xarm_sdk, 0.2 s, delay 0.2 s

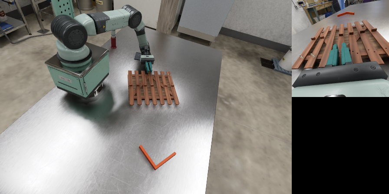R 310 297 50, 52 -83 -20, -85 -53 0, 12. Camera 527 -560 773, -16 64 -75, 92 37 12
arm.set_servo_cartesian([309.7, 296.7, 49.6, -179.3, -78.2, -58.3])
arm.set_gripper_position(108)

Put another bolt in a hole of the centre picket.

arm.set_servo_cartesian([303.6, 319.8, 68.5, -180.1, -71.4, -46.9])
arm.set_gripper_position(135)
